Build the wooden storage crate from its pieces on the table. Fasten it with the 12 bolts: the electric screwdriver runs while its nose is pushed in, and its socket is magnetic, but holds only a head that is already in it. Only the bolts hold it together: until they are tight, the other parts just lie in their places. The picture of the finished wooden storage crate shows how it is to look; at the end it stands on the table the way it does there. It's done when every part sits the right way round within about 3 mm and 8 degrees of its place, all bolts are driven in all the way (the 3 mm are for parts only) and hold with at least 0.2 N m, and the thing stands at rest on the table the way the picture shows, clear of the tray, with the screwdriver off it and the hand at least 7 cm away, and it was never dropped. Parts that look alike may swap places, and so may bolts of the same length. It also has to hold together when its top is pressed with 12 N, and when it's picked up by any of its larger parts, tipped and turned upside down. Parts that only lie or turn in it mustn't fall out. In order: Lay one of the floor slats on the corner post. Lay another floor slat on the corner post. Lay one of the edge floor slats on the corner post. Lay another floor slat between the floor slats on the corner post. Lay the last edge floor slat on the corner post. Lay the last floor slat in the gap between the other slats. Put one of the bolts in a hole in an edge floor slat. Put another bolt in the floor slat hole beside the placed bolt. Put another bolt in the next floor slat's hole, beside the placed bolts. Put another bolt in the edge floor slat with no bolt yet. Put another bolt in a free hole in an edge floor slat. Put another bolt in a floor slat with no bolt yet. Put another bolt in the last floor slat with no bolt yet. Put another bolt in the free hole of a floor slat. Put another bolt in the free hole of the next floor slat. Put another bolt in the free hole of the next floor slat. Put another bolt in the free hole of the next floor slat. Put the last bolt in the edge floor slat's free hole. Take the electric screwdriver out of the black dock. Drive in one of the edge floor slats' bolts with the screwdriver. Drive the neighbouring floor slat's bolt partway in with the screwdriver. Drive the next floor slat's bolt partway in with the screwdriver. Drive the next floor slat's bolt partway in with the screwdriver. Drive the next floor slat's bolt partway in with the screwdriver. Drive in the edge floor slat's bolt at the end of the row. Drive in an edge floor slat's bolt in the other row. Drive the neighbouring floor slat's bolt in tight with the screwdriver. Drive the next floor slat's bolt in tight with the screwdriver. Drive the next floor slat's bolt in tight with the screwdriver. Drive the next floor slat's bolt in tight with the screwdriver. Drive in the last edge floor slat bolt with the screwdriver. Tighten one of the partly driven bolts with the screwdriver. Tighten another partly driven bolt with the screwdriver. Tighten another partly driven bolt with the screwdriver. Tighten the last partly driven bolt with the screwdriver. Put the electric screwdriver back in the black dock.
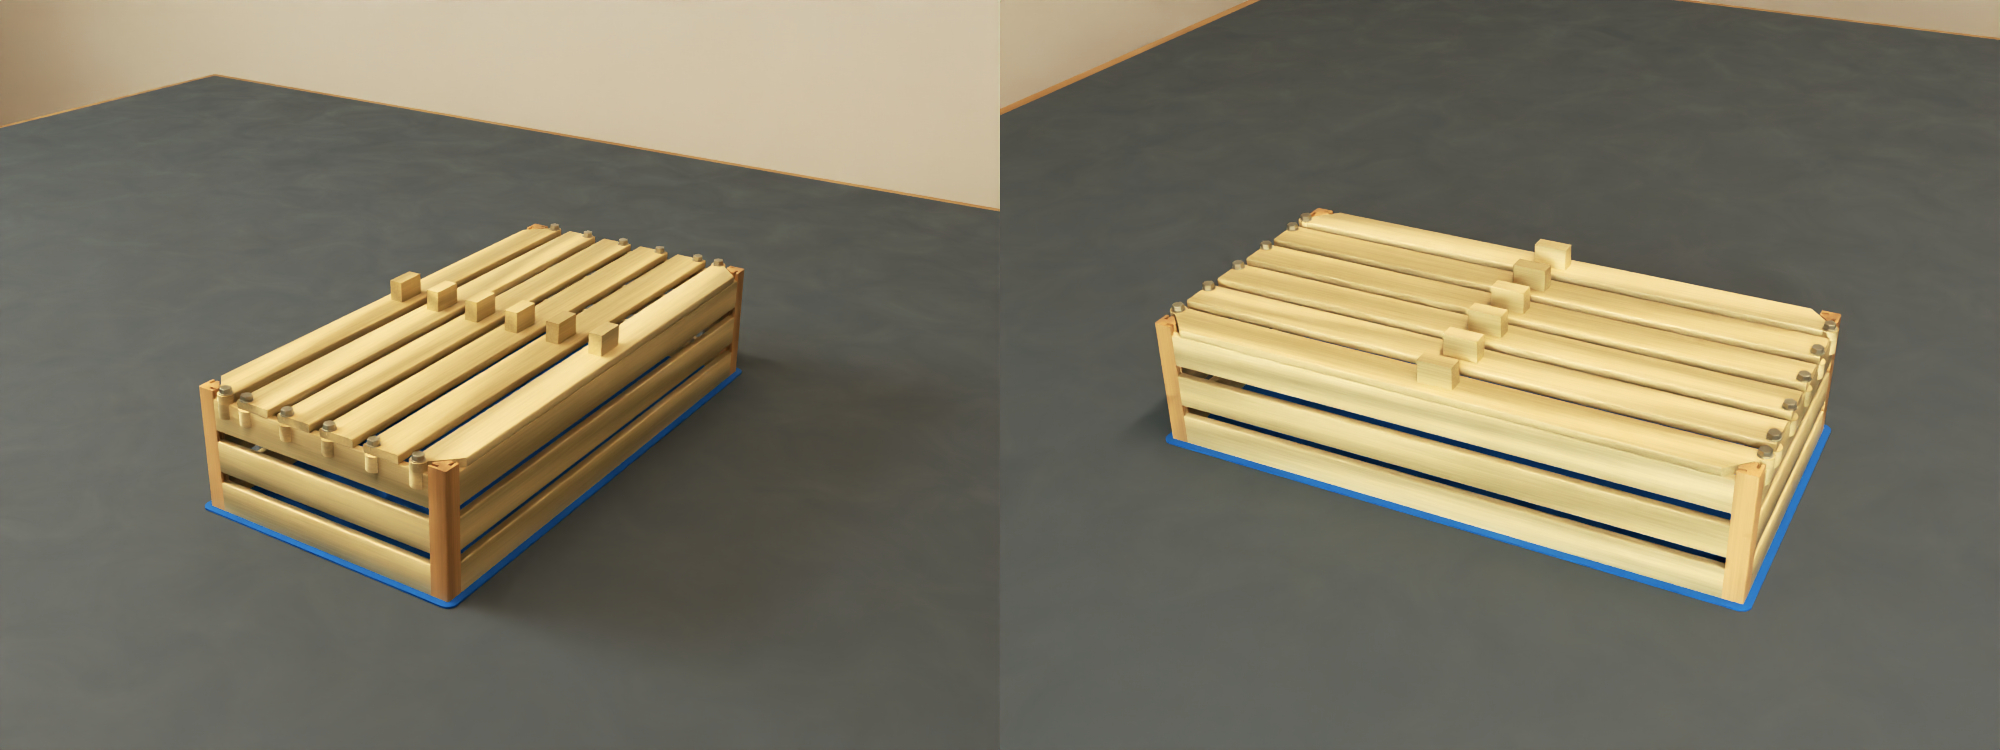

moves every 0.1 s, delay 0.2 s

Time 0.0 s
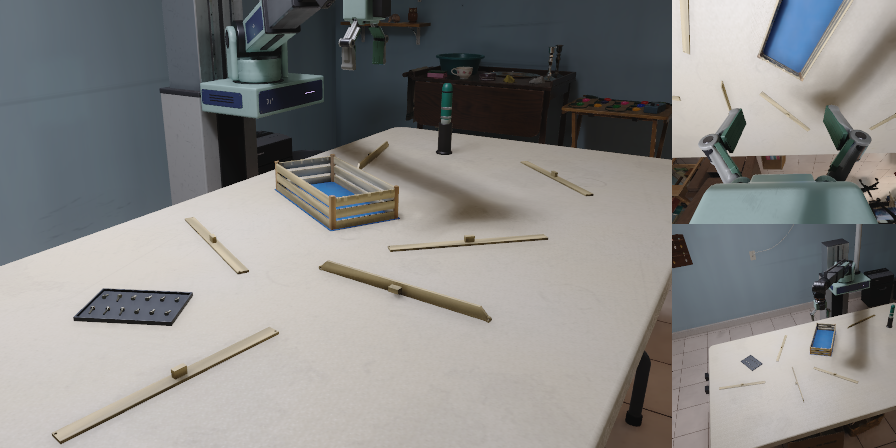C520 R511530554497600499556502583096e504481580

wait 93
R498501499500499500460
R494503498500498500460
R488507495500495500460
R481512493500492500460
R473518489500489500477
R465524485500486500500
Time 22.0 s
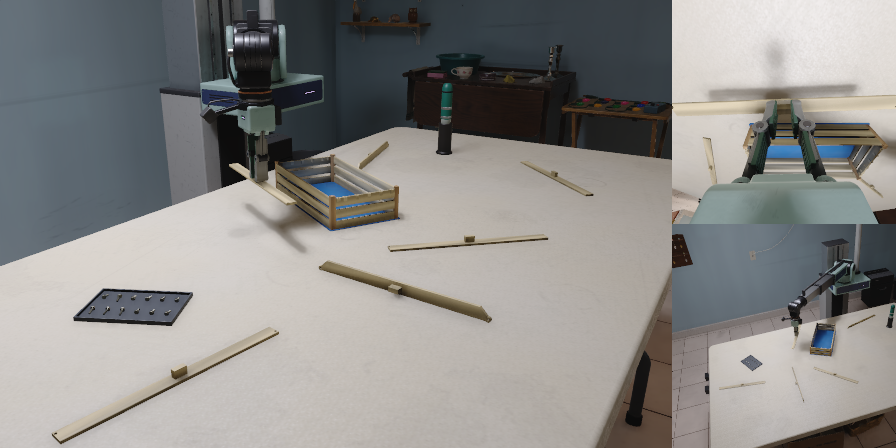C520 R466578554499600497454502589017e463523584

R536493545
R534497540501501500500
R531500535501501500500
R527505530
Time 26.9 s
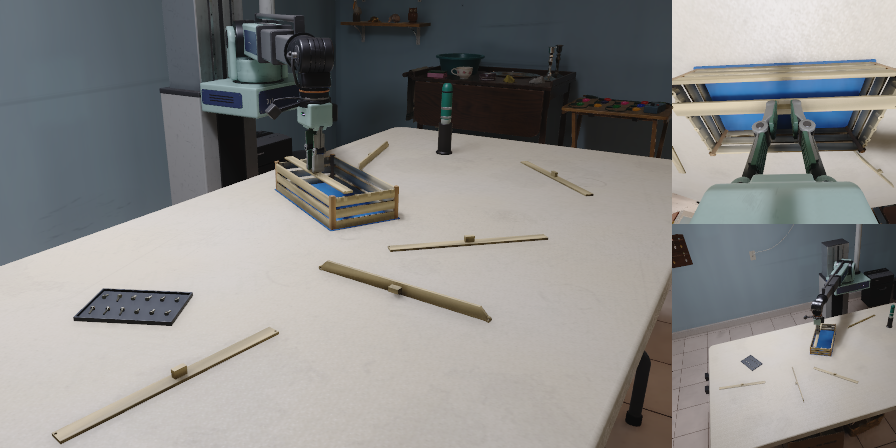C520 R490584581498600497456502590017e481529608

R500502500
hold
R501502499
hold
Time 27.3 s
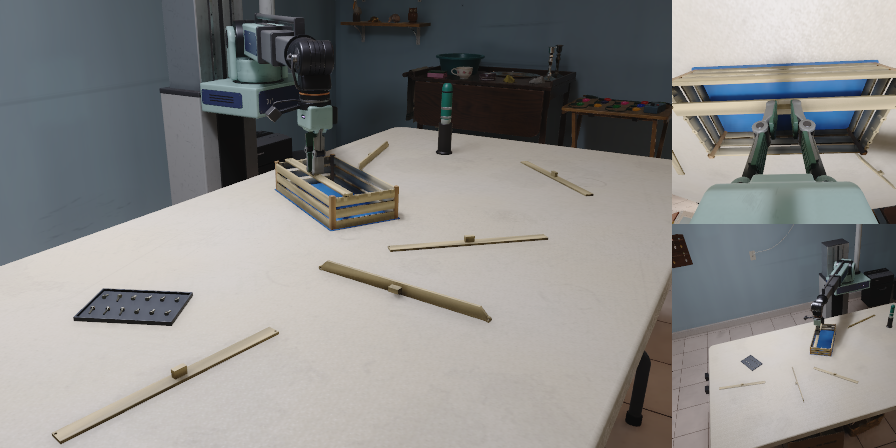C520 R490585582498600497456502590017e481530609

hold
R500500500
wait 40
R500500500500500500515
hold
hold
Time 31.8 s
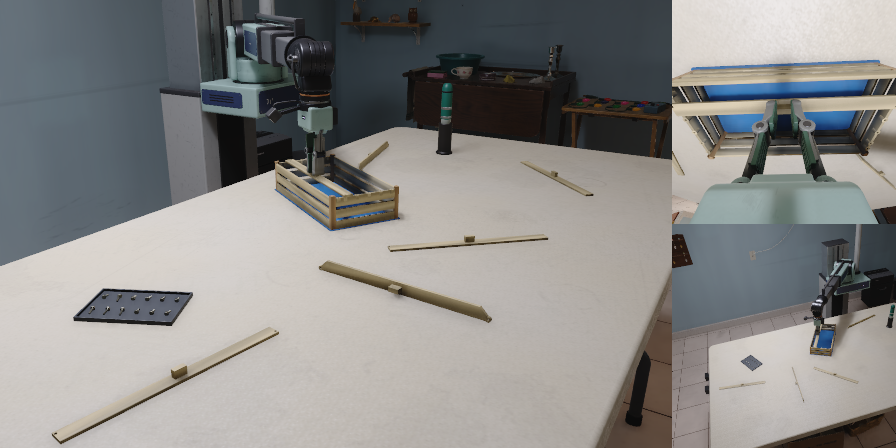C520 R490585581498600497456502590017e481530608

hold
hold
R500497500
R500491500
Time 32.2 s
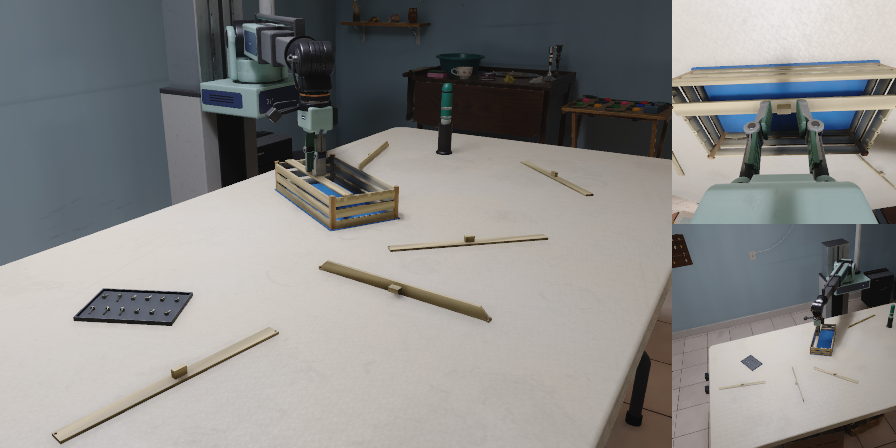C520 R490585581498600497456502590032e481530608

R504484502
R511478504500501500505
R524478509
R538482514500502500500
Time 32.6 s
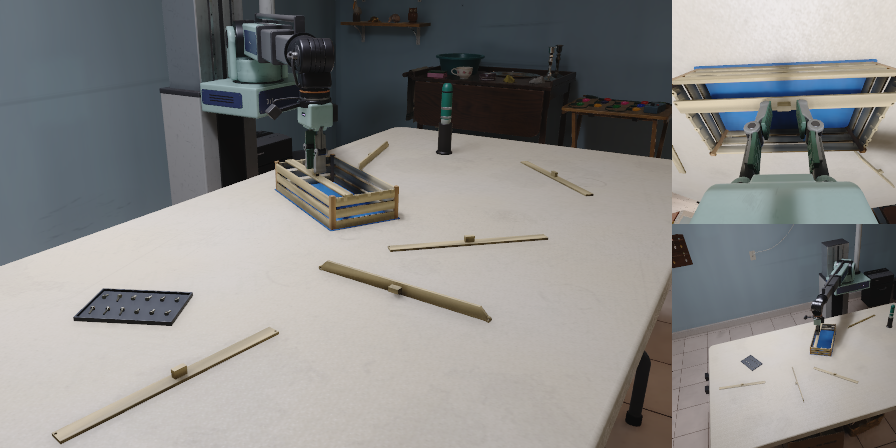C520 R491582582498600497456502590032e483526609

R549488518500502500500
R557493521501503500497
R561497522501503500500
R563500522500503500500
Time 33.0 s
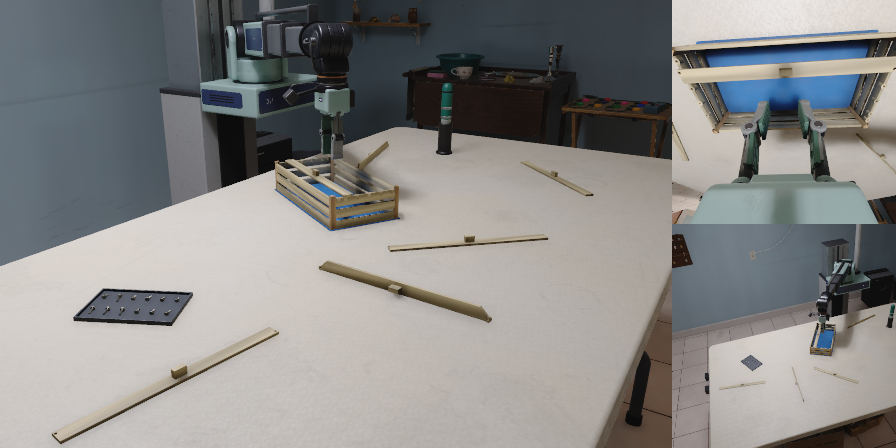C520 R504576586498600497458502591037e496522613

R564501522500503499500
R564502522500503499500
R564502522500503499500
R564502522
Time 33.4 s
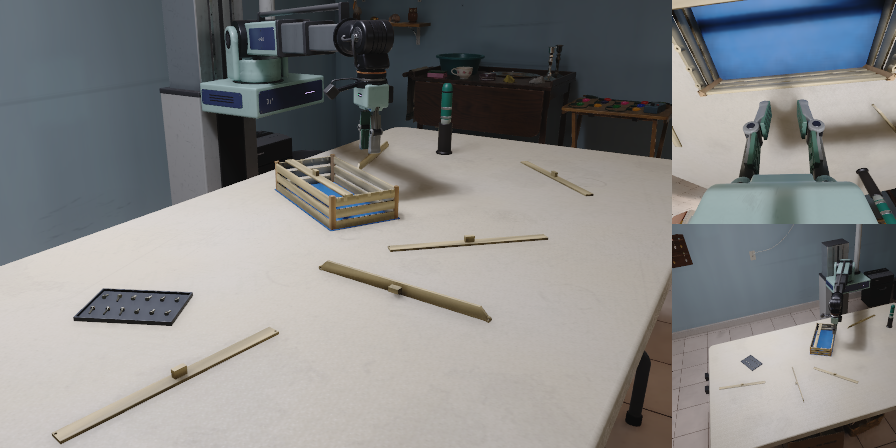C520 R525576594498600497461502592034e515522619

R563501522500502500500
R562501522500503500500
R562501523
R562502524500503499500
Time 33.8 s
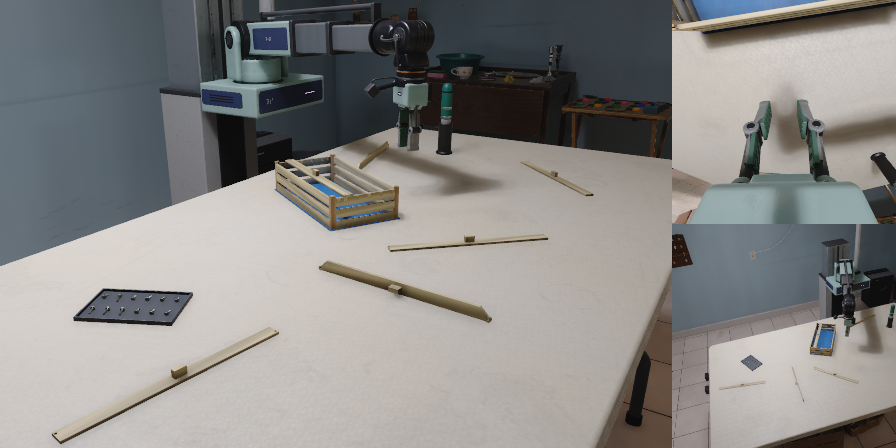C520 R547576601498600497464502593034e534522625

R563502524500503499500
R564502523500503499500
R564502523501503500500
R564502523501503500500
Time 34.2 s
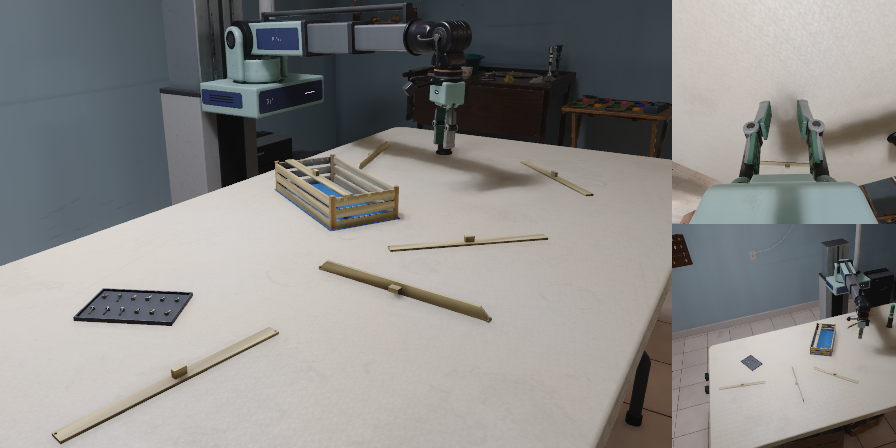C520 R569577609498600497467502594034e553523632

R563502524
R563502524500503499500
R562503523
R560504522500503499500
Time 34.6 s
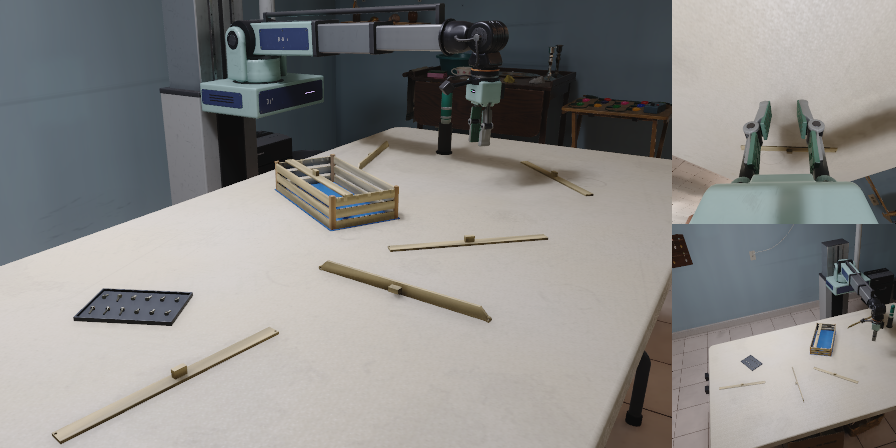C520 R591578616498600498470502595034e573523637

R559505522
R558505522500503500500
R556506521500503500500
R553506518
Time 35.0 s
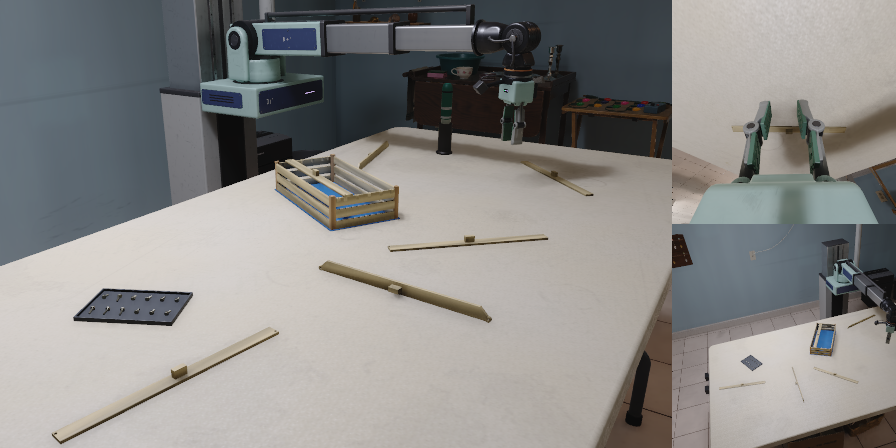C520 R611579624498600498473502596034e592524643

R547508515500502499500
R542509513500502499500
R534511512
R527512511
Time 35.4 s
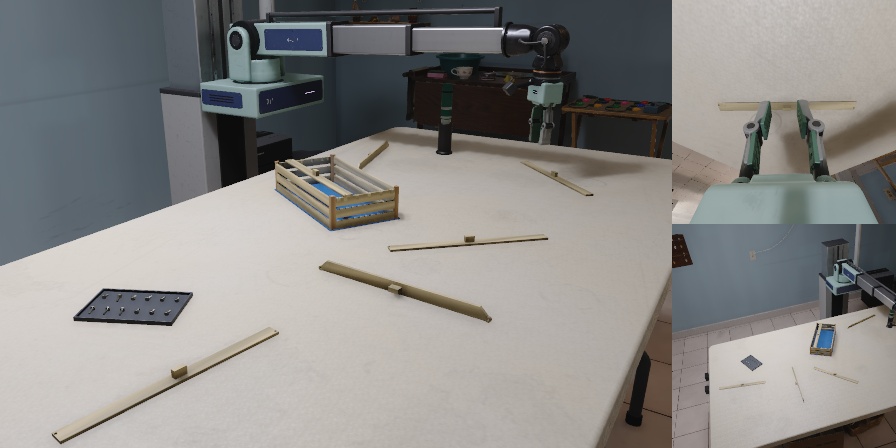C520 R629581630498600497476502597034e608527647

R517512508500501500500
R510511505
R505508502
hold
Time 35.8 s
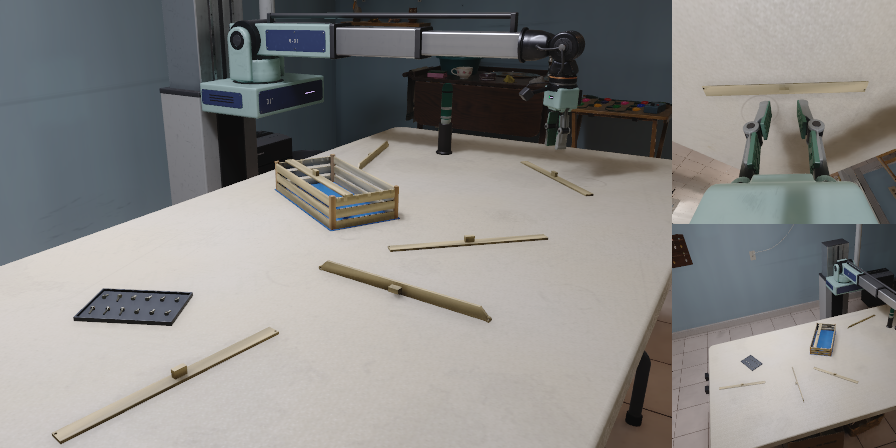C520 R638585633498600497478502597034e615530650

hold
hold
hold
hold
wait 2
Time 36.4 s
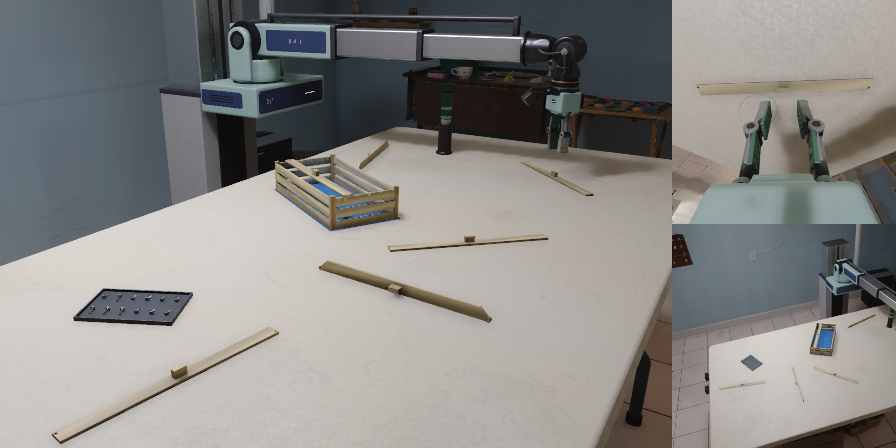C520 R639587633498600497478502597034e615531650

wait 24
R500501500
R500505500
R500509499
R499515499
R499519498
R499519499
R500516499
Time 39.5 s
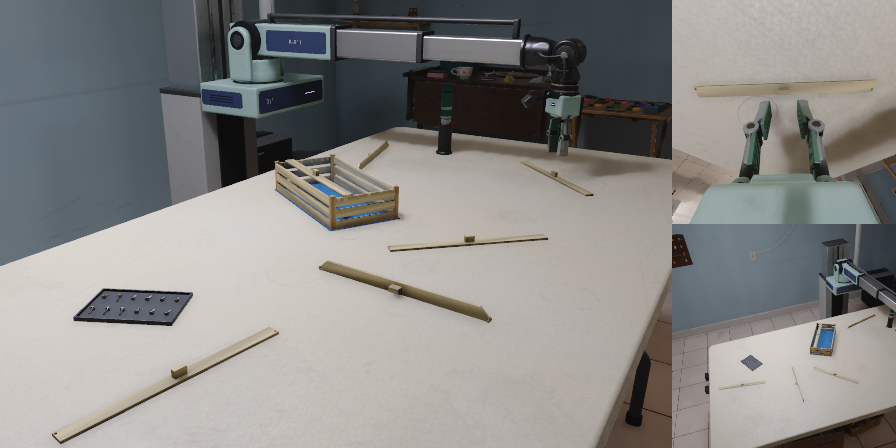C520 R638590633498600497478502597034e615535649

R500513500
R500512500
R500512500
R500511500
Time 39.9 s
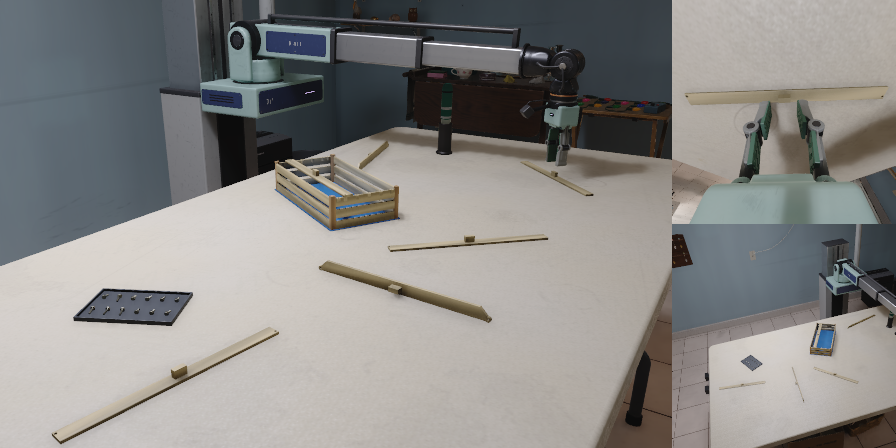C520 R638596633498600497478502597034e615540649

R500510500
R500509500
R500508500
R500506501
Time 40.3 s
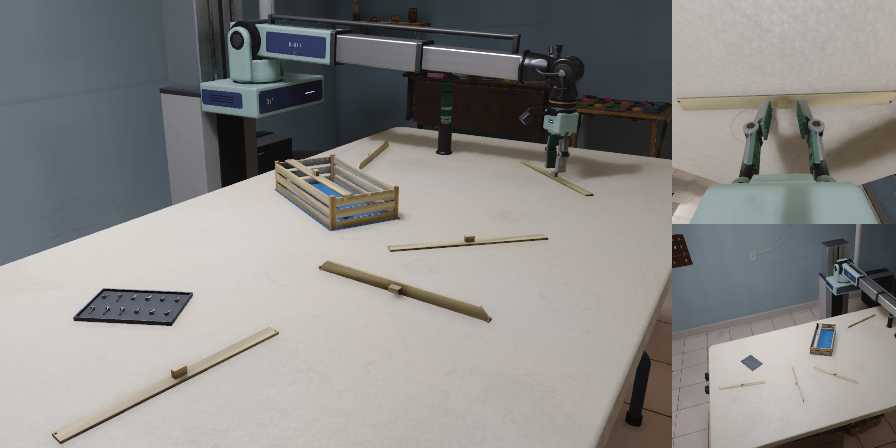C520 R638600633498600497478502597034e615543649

R499505501
hold
R500502500
R500501500500500500475
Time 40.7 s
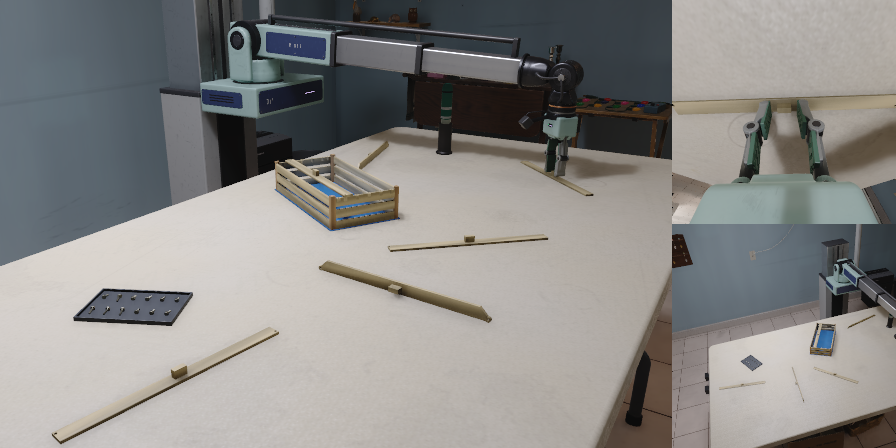C520 R638602633498600497478502597034e615545650

hold
R500500500
hold
hold
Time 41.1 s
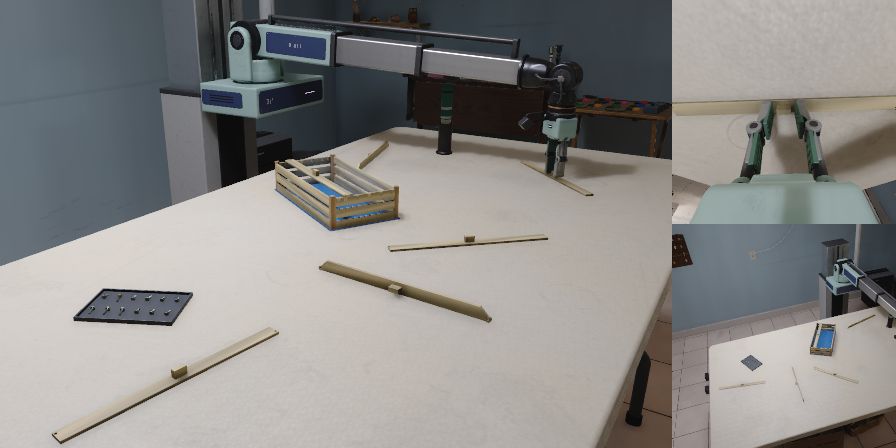C520 R638602633498600497478502597017e615545649

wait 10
R500499500
R500495500
R500488500
R498479499
R494472498
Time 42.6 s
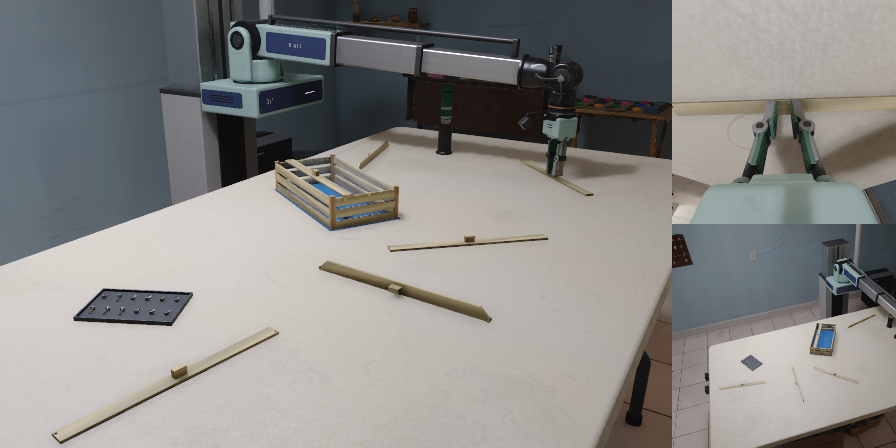C520 R638601633498600497478502597017e615543649

R481469494500499500500
R466471489500498500500
R452475485500497500500
R444479482500497500500
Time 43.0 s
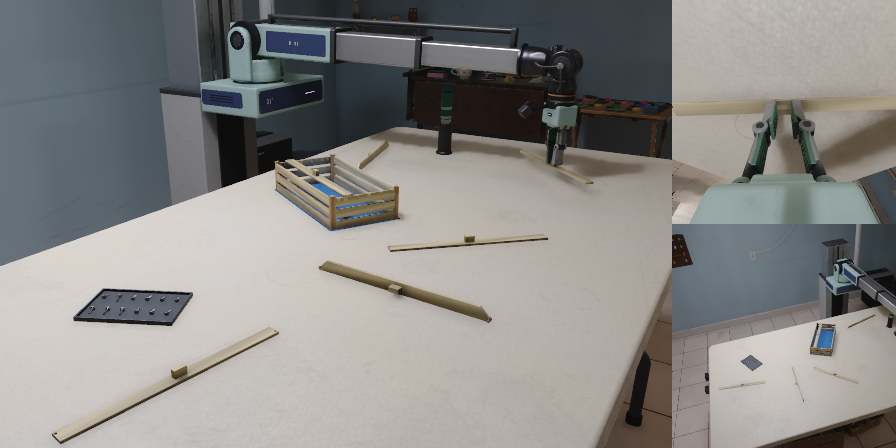C520 R635592632498600497477502597017e610535648

R441484481500497501500
R440488479500497501500
R440489479500497501500
R438490478500497500500
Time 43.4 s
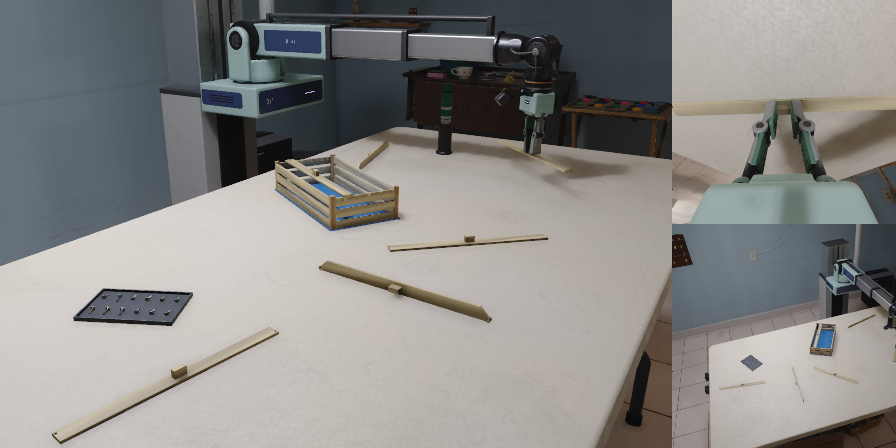C520 R616585626498600497474502596017e592529643

R438490479500497500500
R439490479500497500500
R439490479500497501500
R438491479500497501500
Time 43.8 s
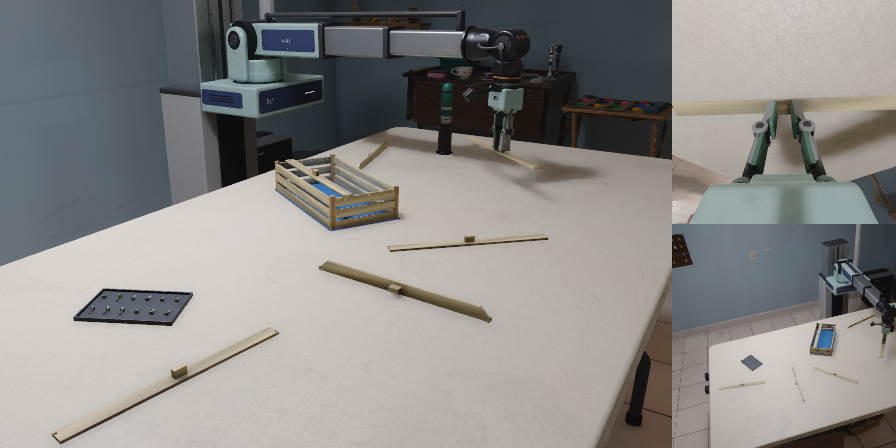C520 R595582619499600497470502595017e572526638

R437491479500497501500
R437490479500497501500
R437489479500497501500
R437490479500497501500
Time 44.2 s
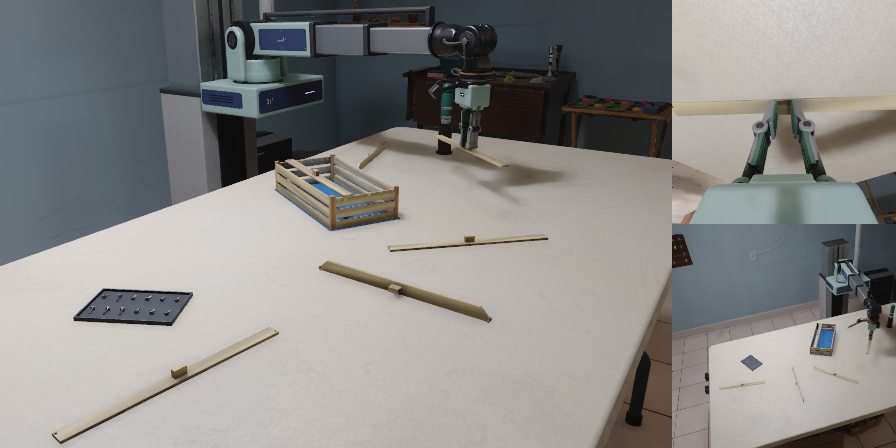C520 R574578612498600497467502594017e552524632

R437491479500497500500
R438492479499497500500
R438494479499496500500
R438495479
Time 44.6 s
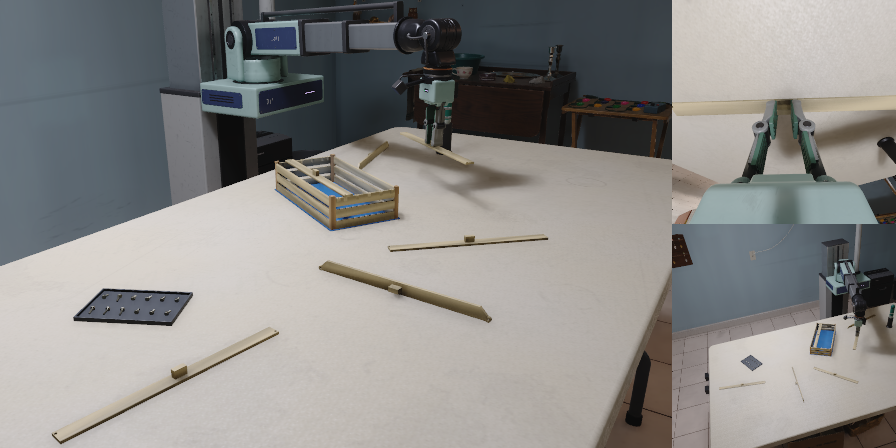C520 R552575605498600498463502593017e533521627

R439496478500497501500
R442497478500497501500
R446500480500497501500
R450504483500497501500
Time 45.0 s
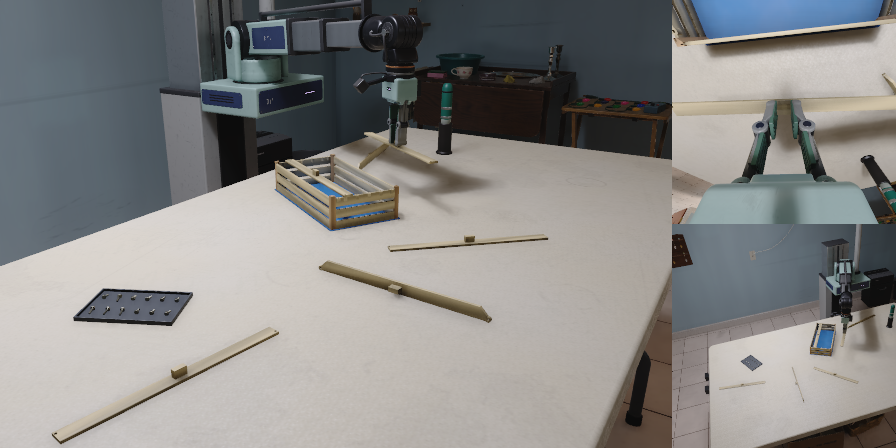C520 R531573598498600497460502591017e515519622

R456508485
R463511487500498501500
R474515491
R484518494
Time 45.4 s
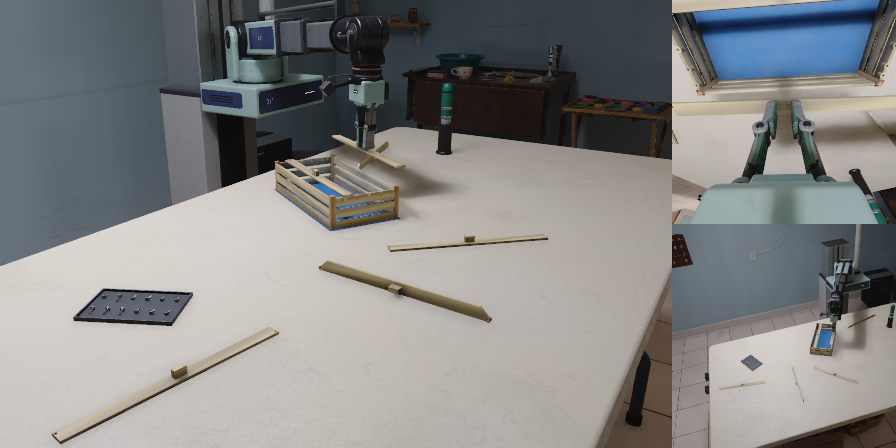C520 R514575592498600497457502590017e501521617

R493517498
R497513500
hold
R500503500
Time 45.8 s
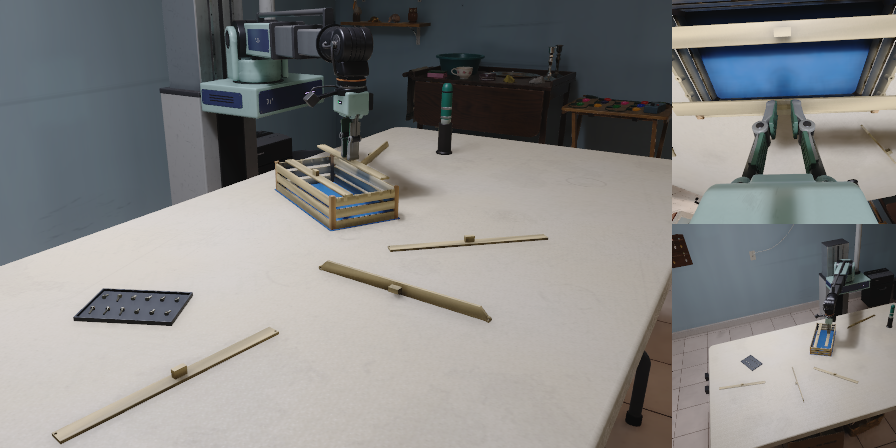C520 R509580590497600497456501590017e498526616

hold
hold
hold
hold
hold
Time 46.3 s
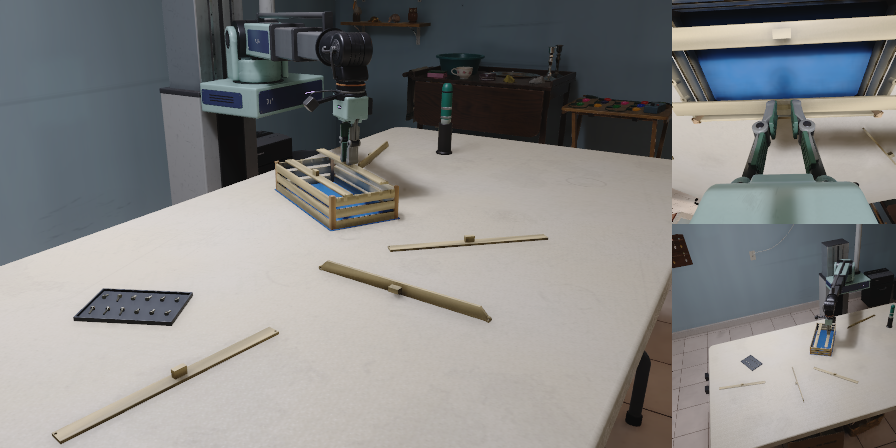C520 R509582590497600497456501590017e498527616

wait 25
R500501500
R499503500500499499500
R499505500
R499506501500500499500
R500506501
R500505501
R500505500
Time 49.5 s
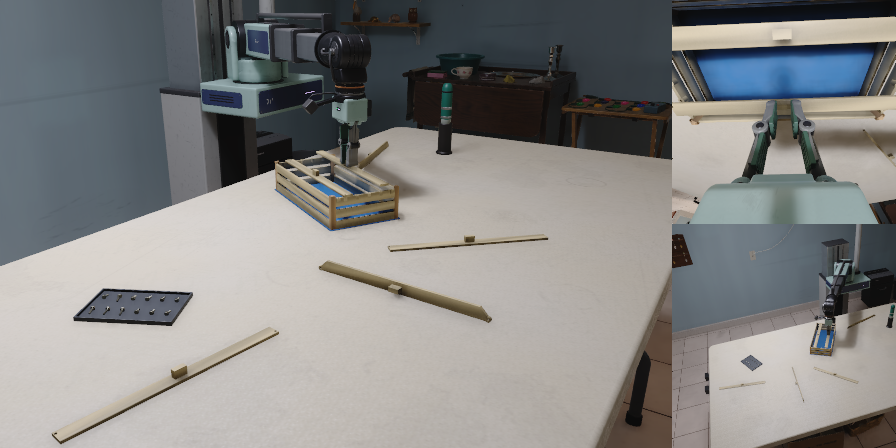C520 R509583590498600497455502590017e497528616

R500504500
R500504500
hold
R500502500
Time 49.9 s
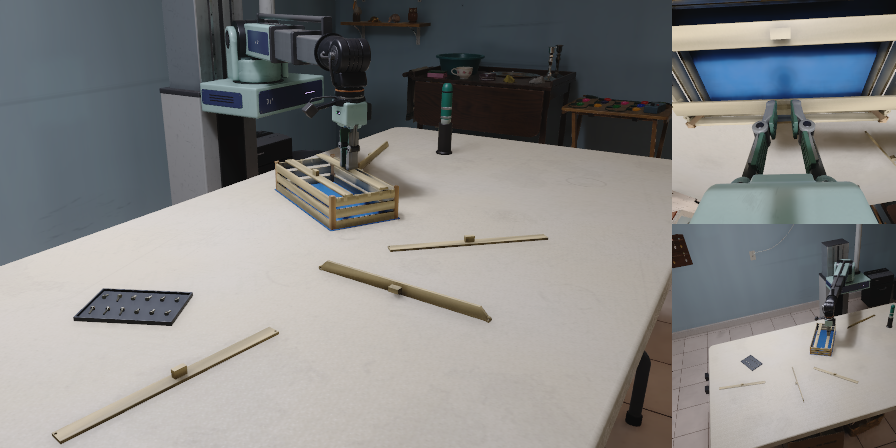C520 R509585590498600497456502590017e497530616

hold
R500501500
R500501500
hold
hold
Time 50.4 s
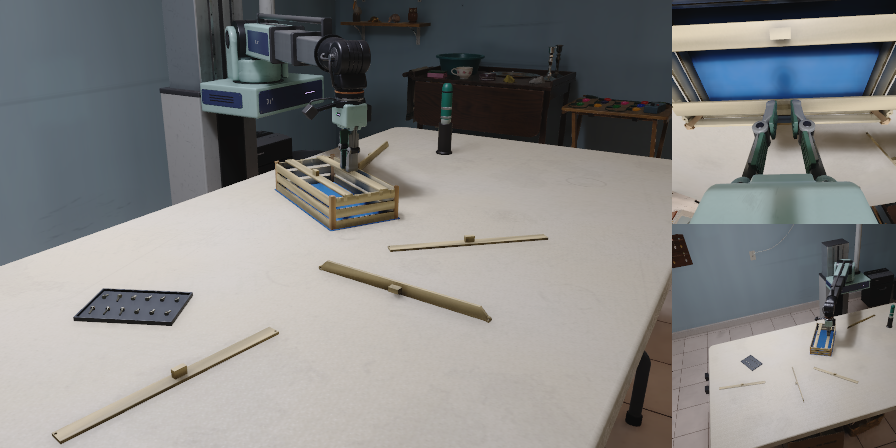C520 R509586590498600497456502590017e497530616

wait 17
R500501500500500500515
hold
hold
hold
R500499500
R500495500
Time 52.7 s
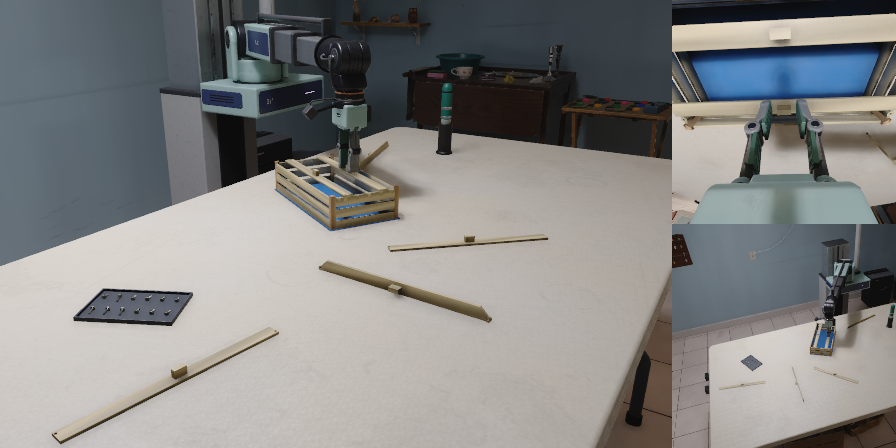C520 R509586590498600497456502590032e497530616

R501489500
R501481500
R500475500
R500474499
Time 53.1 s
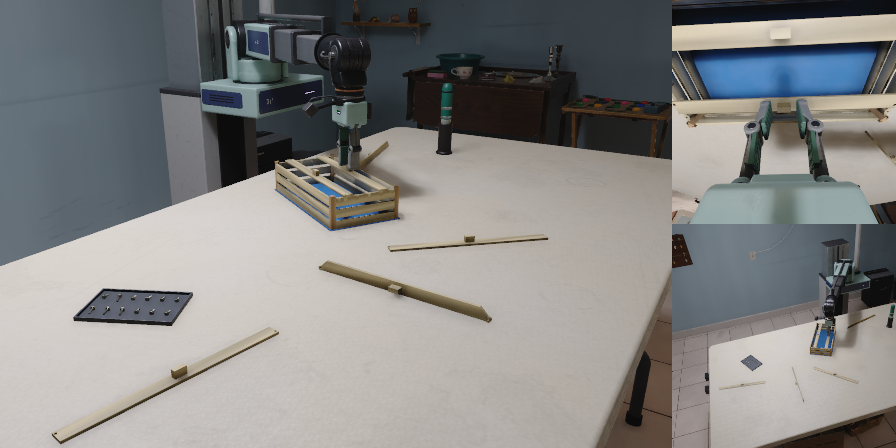C520 R509583590498600497456502590032e497528617

R500478499
R500485499
hold
hold
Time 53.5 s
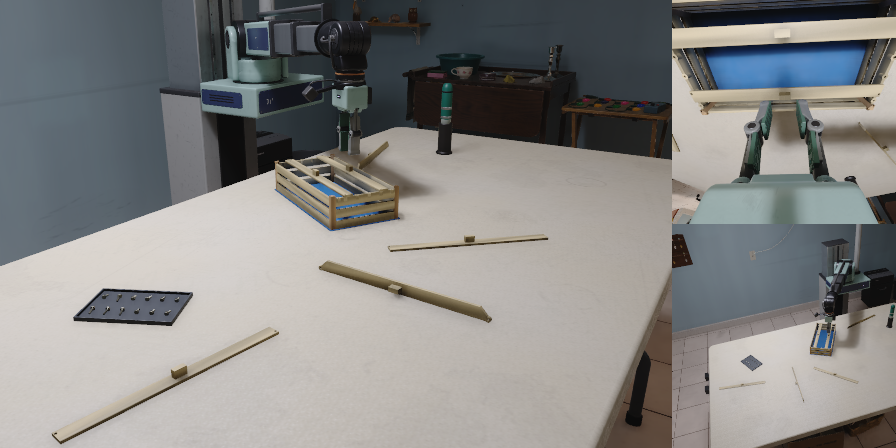C520 R509575590498600497456502590032e497521616

hold
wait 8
B500498500
B500493500
B500488500
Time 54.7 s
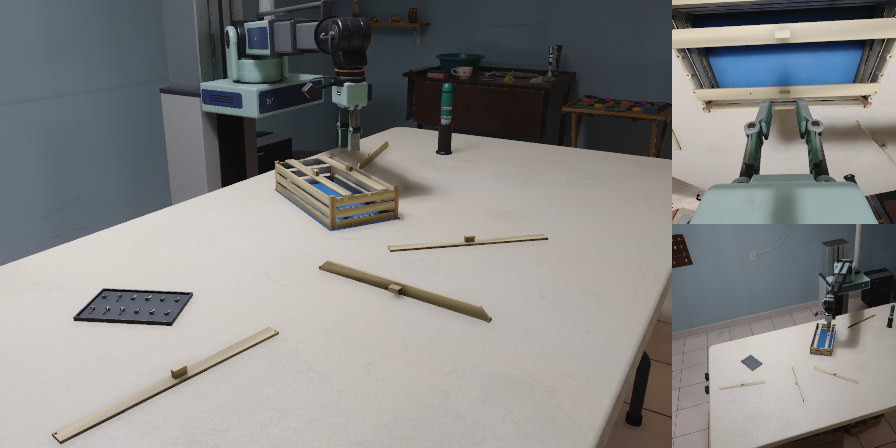C520 R509574590498600497456502590032e497520616

B500482500
B500477500
B500472500
B500468500
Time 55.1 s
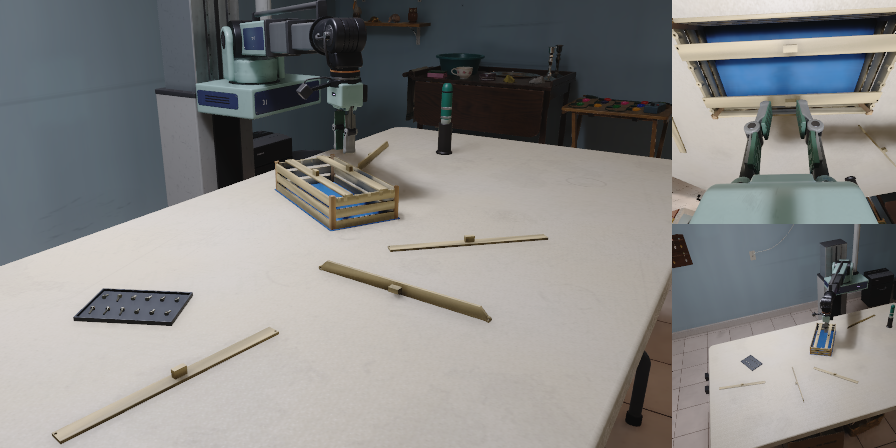C520 R505574584498600497456502590032e493520610

B500463500
B500458500
B500454500
B500450499
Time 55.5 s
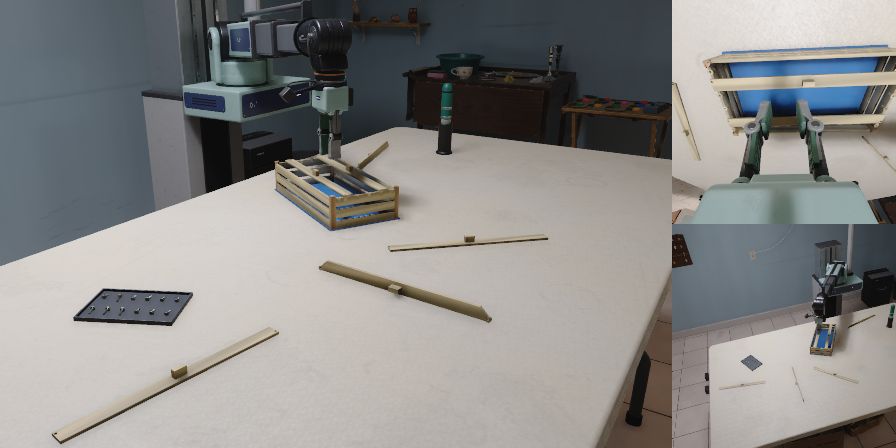C520 R496574571498600497456502590032e484520597

B500447499
B500443500
B500440500
B500437500
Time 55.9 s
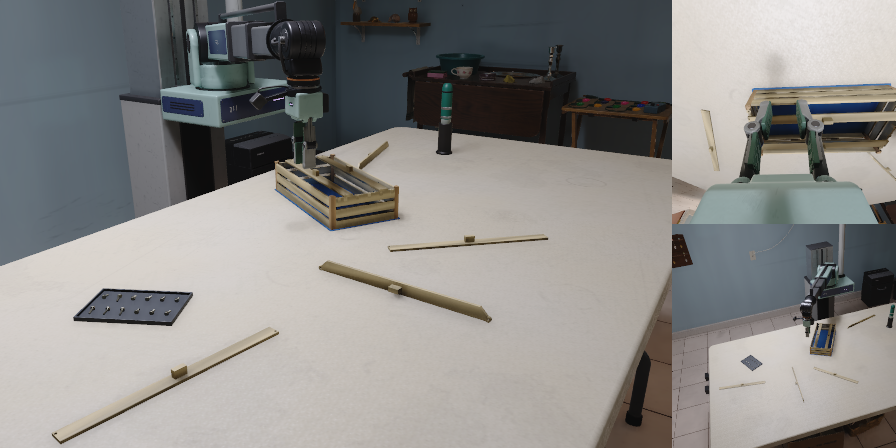C520 R482574551498600497456502590032e471520577

B500434500
B500431500
B500430499
B500429499
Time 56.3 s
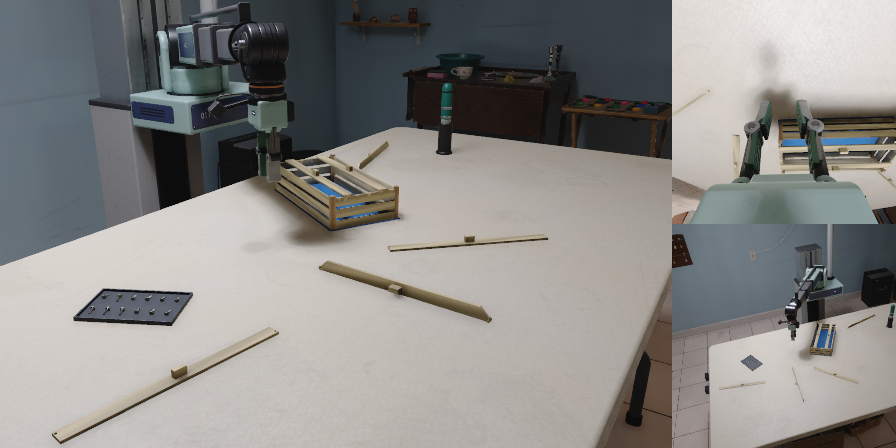C520 R466574528498600497456502590032e455520554

B500427500
B500426500
B500426500
B500426500
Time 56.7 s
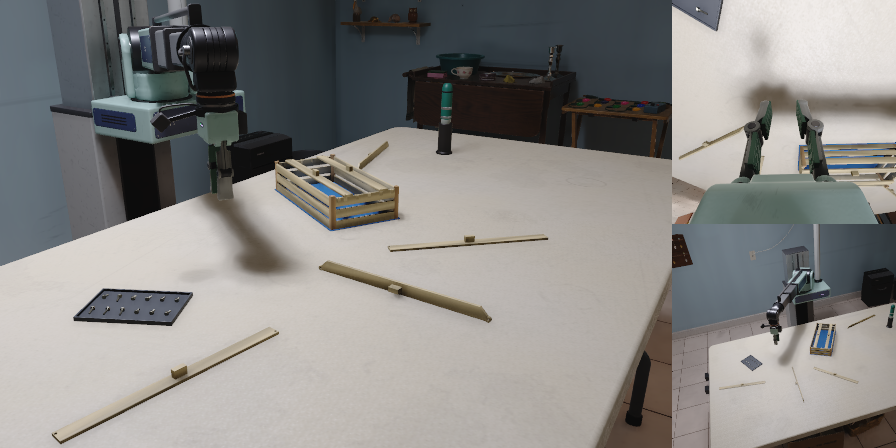C520 R448574501498600497456502590032e436520527

B500426500
B500427499
B500428499
B500430500
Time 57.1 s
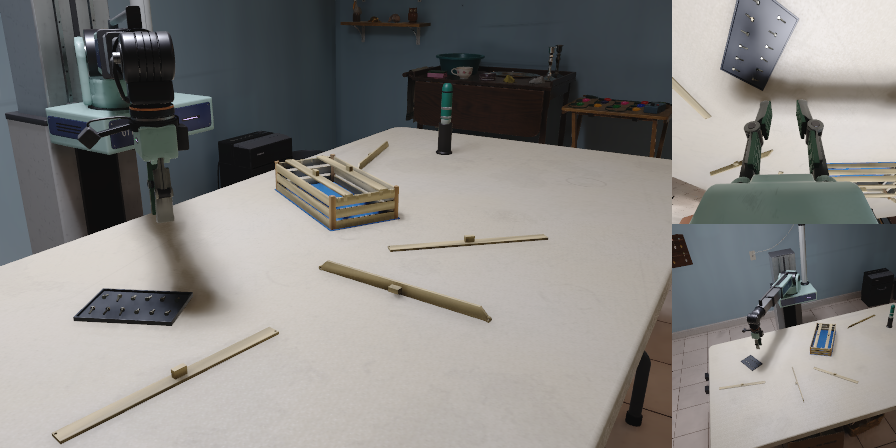C520 R429574474498600497456502590032e418520500

B500432500
B500434500
B501436500
B501438500
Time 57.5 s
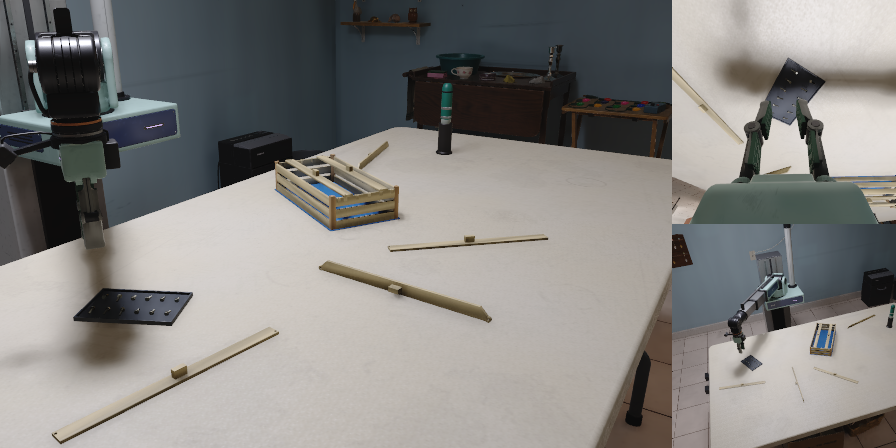C520 R412574449498600497456502590032e401520475

B500442500
B500445499
B500449499
B500453500
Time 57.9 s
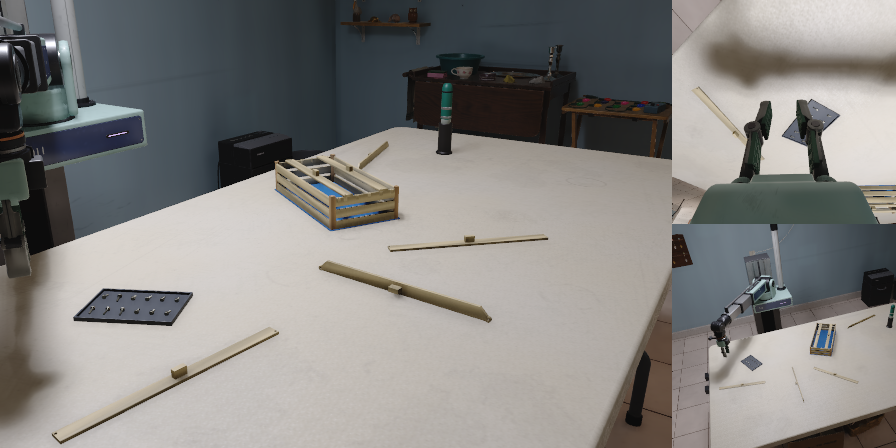C520 R397574428498600497456502590032e386520454

B500458500
B500462500
B500466500
B500471500
